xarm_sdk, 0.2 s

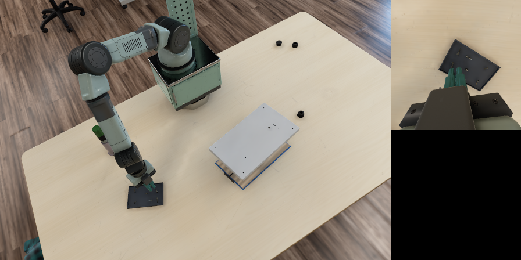R 356 -382 48, 14 3 -99, 25 -97 0, 6. Camera 894 -322 1084, -53 18 -83, 49 86 -13
arm.set_servo_cartesian([355.8, -382.0, 47.6, 179.9, -8.0, 14.6])
arm.set_gripper_position(56)

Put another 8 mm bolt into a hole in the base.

arm.set_servo_cartesian([366.3, -372.0, 93.3, 178.4, -4.9, 10.9])
arm.set_gripper_position(3)
